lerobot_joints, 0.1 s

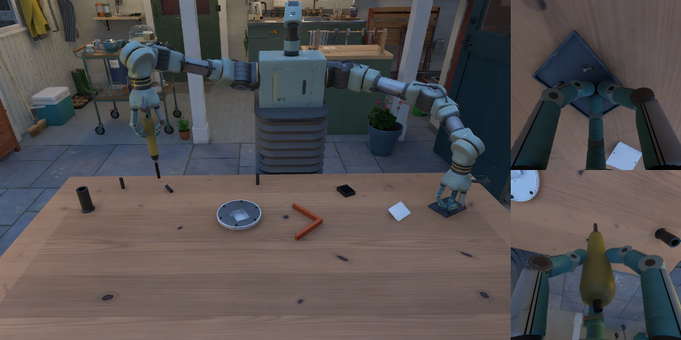R joints 130 60 -119 74 -118 126 -109, 485 -500 1072, 0 0 -100, -26 -97 0, 25, tips 0 -20 145, 19 11 145, -17 10 146. L joints 80 60 -96 62 -113 88 -7, 516 540 777, 0 0 -100, 96 29 0, 6, tips 0 11 146, 9 -5 146, -9 -5 146. Torso joints 305. Base. Camera 1535 -150 1545, -86 -1 -51, 0 100 -1
{"right_j1.pos": 129.6, "right_j2.pos": 60.0, "right_j3.pos": -119.3, "right_j4.pos": 73.8, "right_j5.pos": -118.2, "right_j6.pos": 126.0, "right_j7.pos": -109.0, "right_grip.pos": 18, "right_thumb_x.pos": 0.0, "right_thumb_y.pos": -19.7, "right_thumb_z.pos": 145.3, "right_index_x.pos": 18.9, "right_index_y.pos": 11.0, "right_index_z.pos": 145.2, "right_middle_x.pos": -17.3, "right_middle_y.pos": 9.9, "right_middle_z.pos": 145.5, "left_j1.pos": 79.8, "left_j2.pos": 60.1, "left_j3.pos": -96.3, "left_j4.pos": 62.0, "left_j5.pos": -113.2, "left_j6.pos": 88.1, "left_j7.pos": -7.4, "left_grip.pos": 4, "left_thumb_x.pos": 0.0, "left_thumb_y.pos": 11.3, "left_thumb_z.pos": 145.9, "left_index_x.pos": 9.4, "left_index_y.pos": -5.0, "left_index_z.pos": 146.0, "left_middle_x.pos": -9.4, "left_middle_y.pos": -5.1, "left_middle_z.pos": 146.0, "t1.pos": 305.5, "forward.pos": 0.0, "left.pos": 0.0, "turn_left.pos": 0.0}

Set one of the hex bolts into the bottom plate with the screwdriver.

{"right_j1.pos": 129.6, "right_j2.pos": 59.9, "right_j3.pos": -119.3, "right_j4.pos": 73.7, "right_j5.pos": -118.2, "right_j6.pos": 126.1, "right_j7.pos": -109.1, "right_grip.pos": 7, "right_thumb_x.pos": 1.0, "right_thumb_y.pos": 9.3, "right_thumb_z.pos": 127.3, "right_index_x.pos": -15.1, "right_index_y.pos": -11.9, "right_index_z.pos": 117.2, "right_middle_x.pos": 14.6, "right_middle_y.pos": -9.2, "right_middle_z.pos": 121.5, "left_j1.pos": 79.5, "left_j2.pos": 60.0, "left_j3.pos": -96.3, "left_j4.pos": 61.8, "left_j5.pos": -113.1, "left_j6.pos": 87.9, "left_j7.pos": -7.5, "left_grip.pos": 4, "left_thumb_x.pos": 0.0, "left_thumb_y.pos": 9.7, "left_thumb_z.pos": 145.4, "left_index_x.pos": 6.2, "left_index_y.pos": -3.7, "left_index_z.pos": 144.5, "left_middle_x.pos": -6.2, "left_middle_y.pos": -3.8, "left_middle_z.pos": 144.5, "t1.pos": 305.4, "forward.pos": 0.0, "left.pos": -0.1, "turn_left.pos": 0.0}
